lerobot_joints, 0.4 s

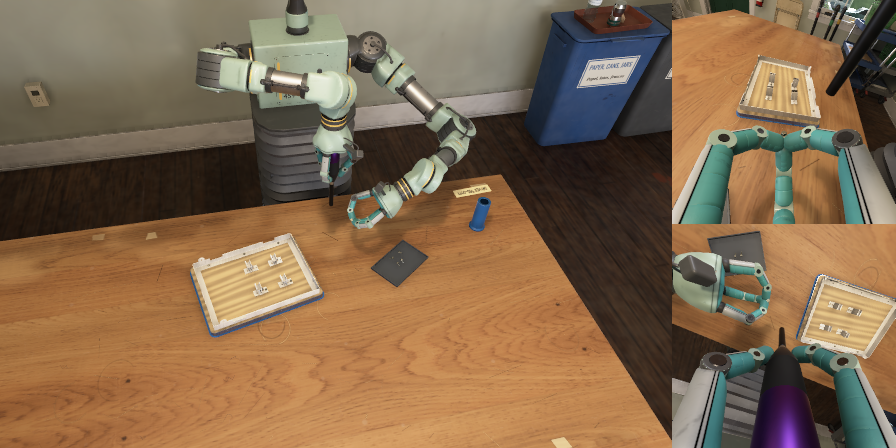R joints 119 7 -104 80 -95 107 -54, 501 10 300, 1 -3 -100, -3 -100 3, 24, tips 0 -22 144, 17 9 144, -17 9 144. L joints 53 42 -55 98 -89 60 -110, 532 61 143, 14 -89 -44, -67 -41 62, 0, tips 0 8 131, 7 -4 131, -6 -4 130. Torso joints 303. Base. Camera 1464 -190 1165, -67 15 -73, 20 98 2
{"right_j1.pos": 119.1, "right_j2.pos": 7.2, "right_j3.pos": -103.6, "right_j4.pos": 79.5, "right_j5.pos": -95.2, "right_j6.pos": 106.6, "right_j7.pos": -54.2, "right_grip.pos": 17, "right_thumb_x.pos": 0.0, "right_thumb_y.pos": -21.7, "right_thumb_z.pos": 144.4, "right_index_x.pos": 16.7, "right_index_y.pos": 8.6, "right_index_z.pos": 144.4, "right_middle_x.pos": -17.0, "right_middle_y.pos": 8.5, "right_middle_z.pos": 144.4, "left_j1.pos": 53.2, "left_j2.pos": 42.2, "left_j3.pos": -54.7, "left_j4.pos": 98.1, "left_j5.pos": -89.1, "left_j6.pos": 59.9, "left_j7.pos": -110.4, "left_grip.pos": 0, "left_thumb_x.pos": 0.0, "left_thumb_y.pos": 8.3, "left_thumb_z.pos": 131.0, "left_index_x.pos": 6.9, "left_index_y.pos": -4.1, "left_index_z.pos": 131.1, "left_middle_x.pos": -6.4, "left_middle_y.pos": -3.8, "left_middle_z.pos": 130.4, "t1.pos": 302.8, "forward.pos": 0.0, "left.pos": 0.0, "turn_left.pos": 0.0}

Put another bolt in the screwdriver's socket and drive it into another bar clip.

{"right_j1.pos": 118.8, "right_j2.pos": 7.3, "right_j3.pos": -103.5, "right_j4.pos": 79.9, "right_j5.pos": -95.2, "right_j6.pos": 106.2, "right_j7.pos": -53.8, "right_grip.pos": 6, "right_thumb_x.pos": 2.0, "right_thumb_y.pos": 3.4, "right_thumb_z.pos": 129.4, "right_index_x.pos": -14.3, "right_index_y.pos": -12.4, "right_index_z.pos": 117.4, "right_middle_x.pos": 5.0, "right_middle_y.pos": -5.4, "right_middle_z.pos": 129.4, "left_j1.pos": 39.1, "left_j2.pos": 35.6, "left_j3.pos": -44.4, "left_j4.pos": 97.9, "left_j5.pos": -76.3, "left_j6.pos": 52.6, "left_j7.pos": -135.6, "left_grip.pos": 0, "left_thumb_x.pos": 0.0, "left_thumb_y.pos": 6.6, "left_thumb_z.pos": 130.1, "left_index_x.pos": 4.6, "left_index_y.pos": -2.9, "left_index_z.pos": 129.6, "left_middle_x.pos": -5.2, "left_middle_y.pos": -3.3, "left_middle_z.pos": 129.9, "t1.pos": 302.9, "forward.pos": 0.0, "left.pos": -0.1, "turn_left.pos": 0.0}
